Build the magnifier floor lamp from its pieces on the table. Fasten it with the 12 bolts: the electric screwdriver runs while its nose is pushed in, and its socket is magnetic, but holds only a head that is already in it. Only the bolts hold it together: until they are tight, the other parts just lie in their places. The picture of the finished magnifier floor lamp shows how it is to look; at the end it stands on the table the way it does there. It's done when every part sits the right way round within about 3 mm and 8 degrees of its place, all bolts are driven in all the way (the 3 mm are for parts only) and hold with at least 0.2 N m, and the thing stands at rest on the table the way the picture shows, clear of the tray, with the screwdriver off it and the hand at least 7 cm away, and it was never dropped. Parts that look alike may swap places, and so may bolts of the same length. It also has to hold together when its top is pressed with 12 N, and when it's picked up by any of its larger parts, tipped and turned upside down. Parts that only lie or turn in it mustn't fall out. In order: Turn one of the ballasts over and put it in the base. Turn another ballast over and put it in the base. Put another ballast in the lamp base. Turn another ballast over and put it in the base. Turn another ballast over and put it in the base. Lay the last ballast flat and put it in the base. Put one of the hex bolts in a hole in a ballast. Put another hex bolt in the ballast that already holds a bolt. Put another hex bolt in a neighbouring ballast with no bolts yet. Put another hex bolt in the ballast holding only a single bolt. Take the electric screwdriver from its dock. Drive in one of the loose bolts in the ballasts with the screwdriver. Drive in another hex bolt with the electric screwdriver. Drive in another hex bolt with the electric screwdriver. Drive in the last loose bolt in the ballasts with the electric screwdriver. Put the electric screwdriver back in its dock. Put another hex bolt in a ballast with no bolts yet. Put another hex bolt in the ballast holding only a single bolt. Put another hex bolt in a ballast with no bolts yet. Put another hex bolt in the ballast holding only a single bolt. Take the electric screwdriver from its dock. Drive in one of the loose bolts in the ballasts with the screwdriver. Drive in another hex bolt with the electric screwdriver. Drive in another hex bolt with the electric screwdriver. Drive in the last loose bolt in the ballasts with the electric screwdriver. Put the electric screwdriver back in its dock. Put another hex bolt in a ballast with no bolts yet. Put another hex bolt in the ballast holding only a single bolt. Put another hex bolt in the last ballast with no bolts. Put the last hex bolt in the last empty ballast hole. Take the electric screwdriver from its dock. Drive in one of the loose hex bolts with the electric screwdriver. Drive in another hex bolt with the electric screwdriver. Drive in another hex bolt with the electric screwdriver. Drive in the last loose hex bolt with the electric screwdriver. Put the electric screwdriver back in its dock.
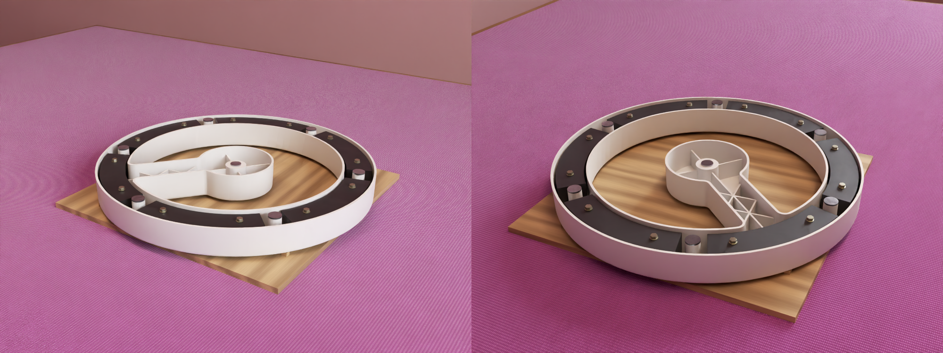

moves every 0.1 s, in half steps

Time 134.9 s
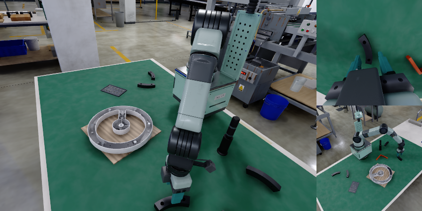C536 R522635322499600500481500598052e541523381

R503530497
R506544496500498500496
R504548495500498500500
R503542497
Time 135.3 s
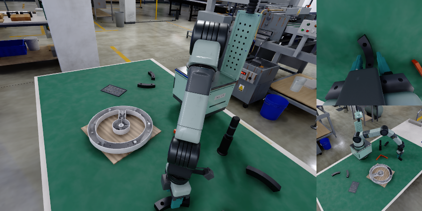C536 R523644321499600500480500598044e540529379

R501528498
R500516500
R500506500
hold
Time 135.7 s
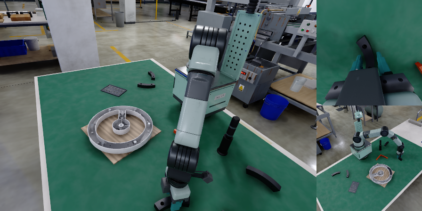C536 R523647321499600500480500598044e540533378

R500500500500498500460
R500500500500498500460
R500500500500500500460
R500500500500500500469
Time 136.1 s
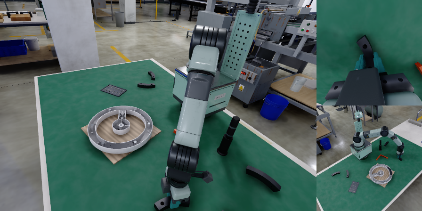C536 R523647321499600500479500598028e540533378

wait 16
R500494500506500500500
R500488500512500502500
R500480500518496504500
R497476503523490506500
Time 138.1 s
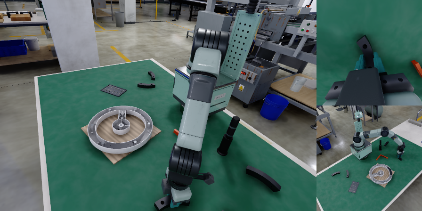C536 R523645321498600508478492597028e542535377

R493476508527484508500
R491484514529480508500
R490490516528478510500
R490494516528476512500
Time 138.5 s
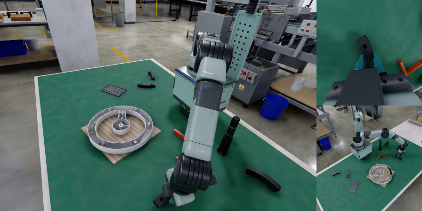C536 R521642324489596528466470589028e546543374

R490494516528476512500
R492494516528478512500
R494494517527478514500
R492494516526478516500
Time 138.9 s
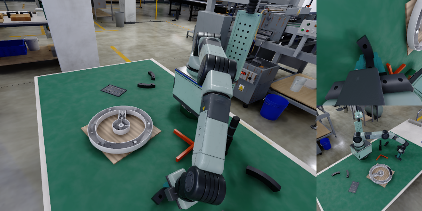C536 R520641327475587543456450575028e551553373

R494494517524478517500
R494494517523476519500
R496496518523476519500
R496496518525478520500
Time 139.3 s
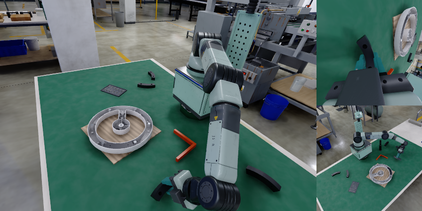C536 R518641331456574551452433556028e557559372

R493498519522478521500
R495498519522478523500
R497498520522476523500
R500498519520478522500
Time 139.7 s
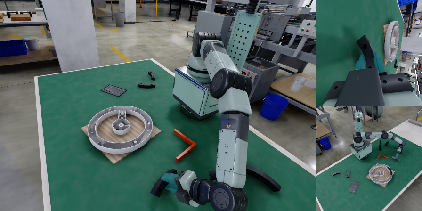C536 R517641335436557553457418536028e565563372

R498500516517482523500
R498504512515486523500
R502510507512490519500
R504512501510496514500
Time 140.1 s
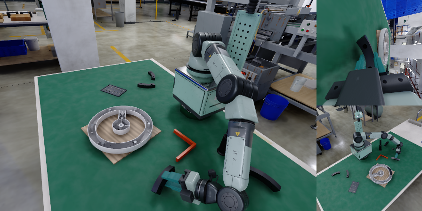C536 R517642337423540550466409523028e572569372

R504512501509498512500
R499506502
hold
R500500500501500503514
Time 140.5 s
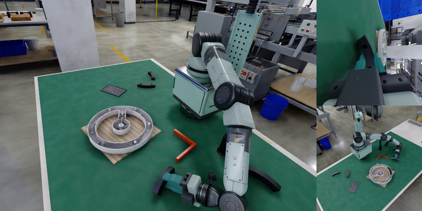C536 R517644338421535551471406519028e572575374

R500500500501500503510
hold
hold
hold
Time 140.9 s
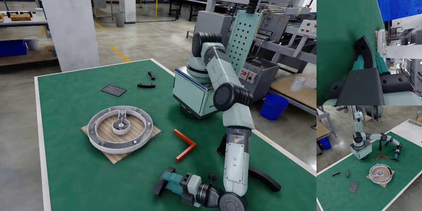C536 R517644338421534551472406519038e572576374

hold
hold
hold
hold
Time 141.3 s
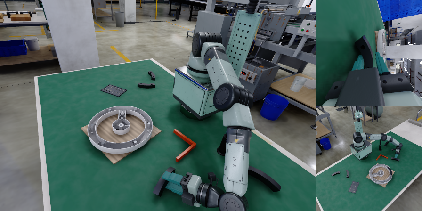C536 R517644338421534551472406518038e572576374

hold
hold
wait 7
R514488490499502497500
R532474477
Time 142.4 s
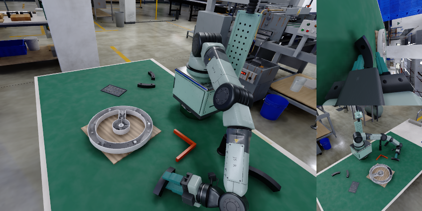C536 R518643337421534551471406519038e572576374

R532466476495500492500
R519472488491500484505
R506478496485500477500
R499490504482500472504
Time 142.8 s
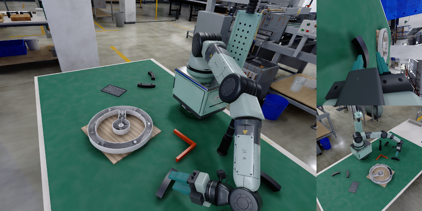C536 R523637334425546548462411525043e574564372

R494494504481500470500
R494498504479500469500
R494498506478500467500
R494498506478500467500e455412512
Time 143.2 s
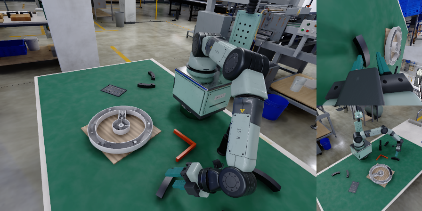C536 R522636335438568540443427537042e570543372

R494498504480500467506
R494498504480500467504
R494498504478500467500
R493498502478500467500
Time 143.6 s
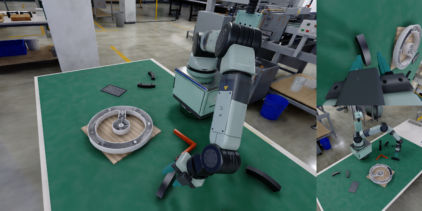C536 R520636336457586527428449547046e559528376

R495498502480500467500
R494496504480502467503
R495496502480502467500
R495498502479500469503
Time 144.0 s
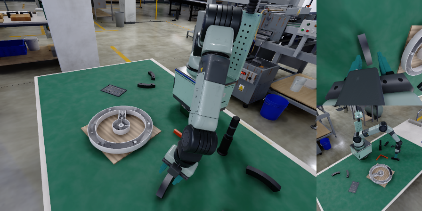C536 R519635336479597514419475553049e545519382

R497500503480500472500
R497498503484500475500
R497500503488500481500
R497498501492500487500
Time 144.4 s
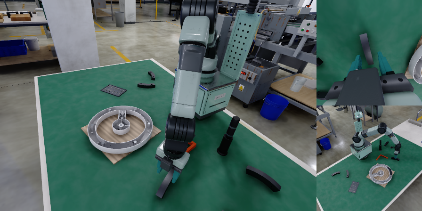C536 R518635337496600502416496555050e532515388

R500500500496500492500
hold
R500500500
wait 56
R500500500500500500496
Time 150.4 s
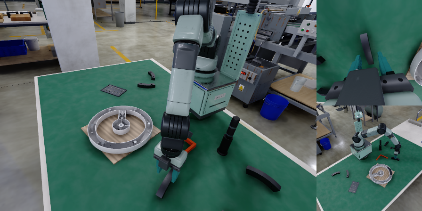C536 R518635337500600500416500555050e529515390

R503506499500498500500
R504514499500496500491
R505526498500496500500
R505534498500496500500
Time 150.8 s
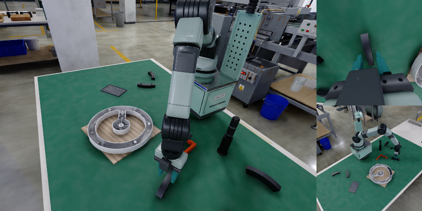C536 R519638337500600500415500553041e529517389

R504534499500496500500
R503526499
R500518500
R500508500500500500503
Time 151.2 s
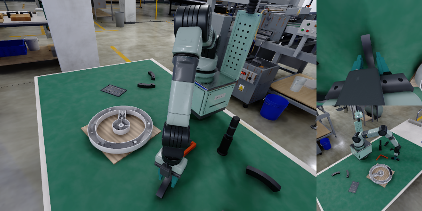C536 R519644337500600500414500551041e529521386

R500504500
hold
R500500500500500500496
R500500500500500500460
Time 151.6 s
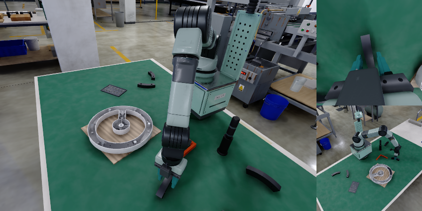C536 R519644337500600500414500551040e529522386

R500500500500500500460
hold
hold
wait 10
R500498500501500503500
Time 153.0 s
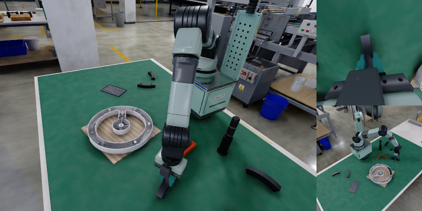C536 R519644337500600500414500551023e529522386

R503494499502500505500
R503492497506500513500
R504490495512500519500
R506490494515500524500
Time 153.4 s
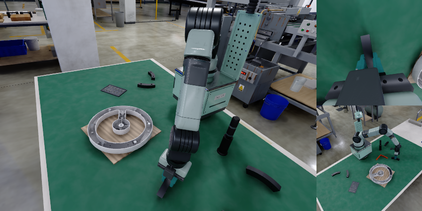C536 R520643336489599507415487551023e536522383

R508488495517500530500
R510490495518498532500
R508494495518498532500
R508498495518500532500
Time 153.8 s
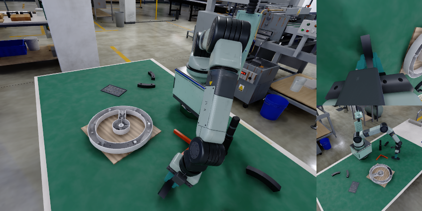C536 R522642335467592520420462547023e553526377

R509498493518500532500
R508498495518500532500
R508500495517500530500
R508502495516500527500
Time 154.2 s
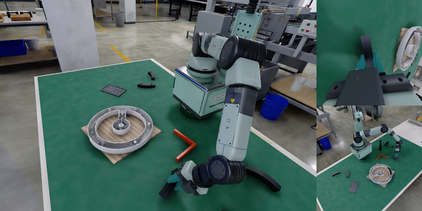C536 R524643334448580531432440541023e565538373

R506504496513500524500
R505506498510500519500
R503504499507500511500
hold
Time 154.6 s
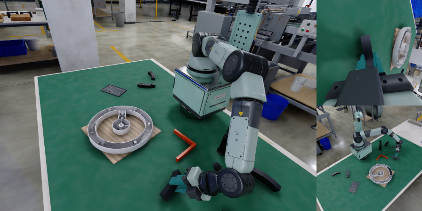C536 R525644333440571536439430537023e571547372

R500502500501500503525
R500500500
hold
hold
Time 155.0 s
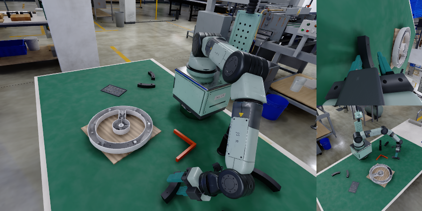C536 R525644333439571536440429536048e571548372

hold
hold
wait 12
R511496493
R533486480
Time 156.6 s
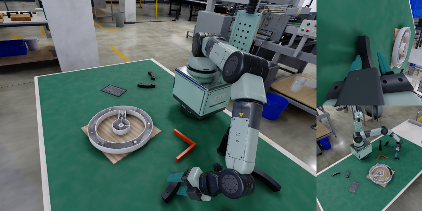C536 R525644333439570536440429536048e571548372

R544478473499500497500
R537474479496500492500
R519476490492500487500
R506480496488500481500
